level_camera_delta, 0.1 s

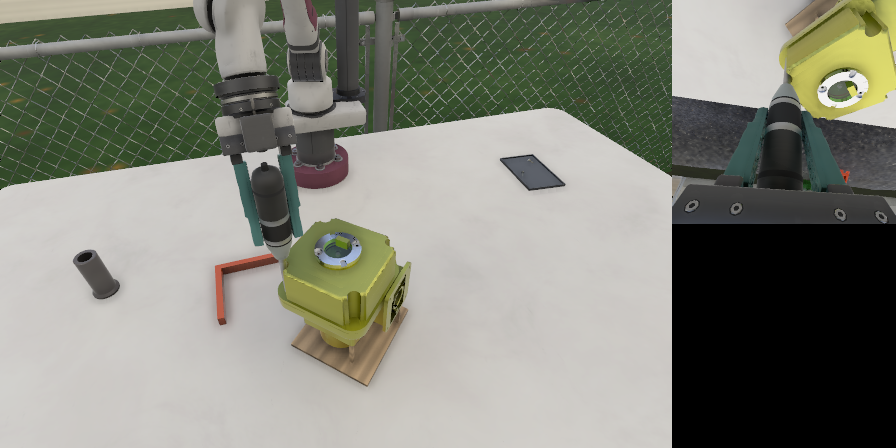R -82 300 338, 12 90 -41, 95 1 30, 36. Camera 561, -2 65 76, 100 4 0

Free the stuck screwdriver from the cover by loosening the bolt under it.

R501503499501499502464
